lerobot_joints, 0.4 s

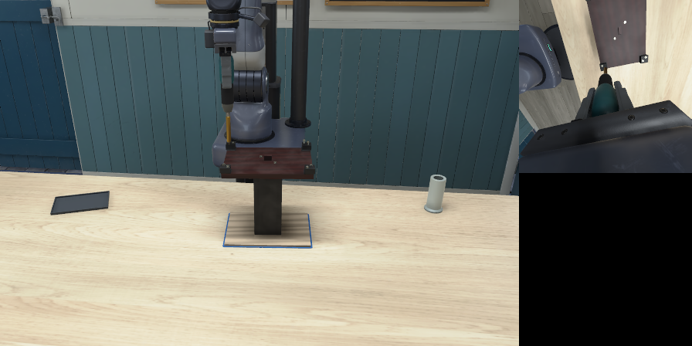R joints 0 10 82 1 89 -100, 428 2 364, 0 0 -100, 98 18 0, 34. Torso joints 466. Base. Camera 1507 201 649, -90 -10 -43, -11 99 -1
{"j1.pos": 0.0, "j2.pos": 9.8, "j3.pos": 81.6, "j4.pos": 0.7, "j5.pos": 88.6, "j6.pos": -100.1, "grip.pos": 31, "t1.pos": 466.3, "forward.pos": 0.0, "left.pos": 0.0, "turn_left.pos": 0.0}

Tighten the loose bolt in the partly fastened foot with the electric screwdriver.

{"j1.pos": 0.2, "j2.pos": 9.8, "j3.pos": 82.4, "j4.pos": 1.0, "j5.pos": 87.9, "j6.pos": -100.2, "grip.pos": 0, "t1.pos": 466.2, "forward.pos": 0.0, "left.pos": 0.1, "turn_left.pos": 0.0}
